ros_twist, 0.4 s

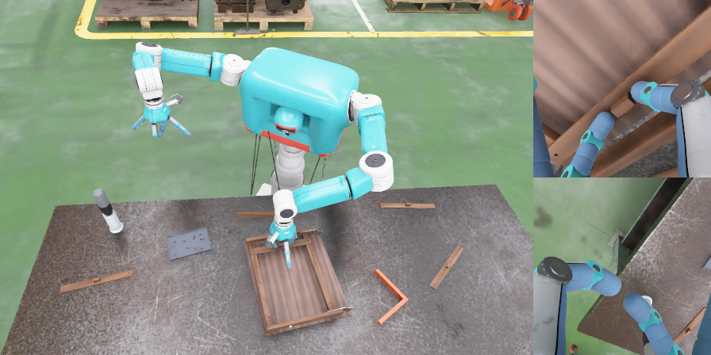R 440 -347 272, 1 0 -100, 95 31 0, 9, tips 0 -11 111, 97 0 108, 0 11 111, -96 0 108. L 534 168 49, 4 5 -100, 62 -79 -1, 24, tips 0 19 122, 92 0 113, 0 -18 122, -87 0 115. Base. Camera 1127 331 1105, -61 -24 -76, -42 91 4

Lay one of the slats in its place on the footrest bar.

right_twist: {linear: {x: 0.000, y: 0.000, z: 0.000}, angular: {x: 0.00, y: 0.00, z: 0.00}}
right_gripper: {position: 0.009}
right_thumb: {thumb_x: 0.000, thumb_y: 0.000, thumb_z: 0.000}
right_index: {index_x: 0.000, index_y: 0.000, index_z: 0.000}
right_middle: {middle_x: 0.000, middle_y: 0.000, middle_z: 0.000}
right_ring: {ring_x: 0.000, ring_y: 0.000, ring_z: 0.000}
left_twist: {linear: {x: 0.001, y: 0.000, z: 0.023}, angular: {x: 0.00, y: 0.00, z: 0.00}}
left_gripper: {position: 0.029}
left_thumb: {thumb_x: 0.000, thumb_y: 0.005, thumb_z: 0.003}
left_index: {index_x: 0.000, index_y: 0.000, index_z: 0.000}
left_middle: {middle_x: 0.000, middle_y: -0.003, middle_z: 0.001}
left_ring: {ring_x: -0.009, ring_y: 0.000, ring_z: -0.006}
cmd_vel: {linear: {x: 0.000, y: 0.000}, angular: {z: 0.000}}
